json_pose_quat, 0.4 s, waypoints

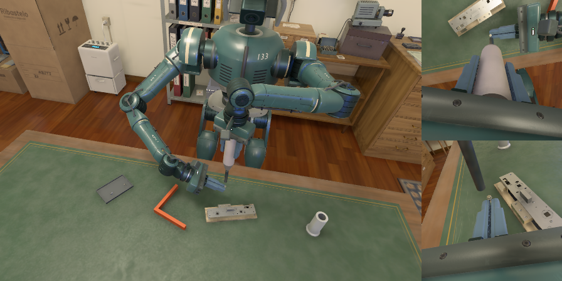R 451 -10 66, 1 94 -35, 100 -1 0, 2. L 451 -1 259, 0 -1 -100, -43 -90 1, 37. Base. Camera 996 1 796, -73 -9 -68, -17 98 6
{"right": {"position": [0.451, -0.010, 0.066], "rotation": [0.402, -0.583, -0.579, -0.404], "gripper": 0.002}, "left": {"position": [0.451, -0.001, 0.259], "rotation": [0.003, 0.976, -0.219, -0.002], "gripper": 0.037}, "base": [0.000, 0.000, 0.000]}

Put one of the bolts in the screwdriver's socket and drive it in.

{"right": {"position": [0.451, -0.011, 0.068], "gripper": 0.000}, "left": {"position": [0.451, -0.001, 0.261], "gripper": 0.027}}
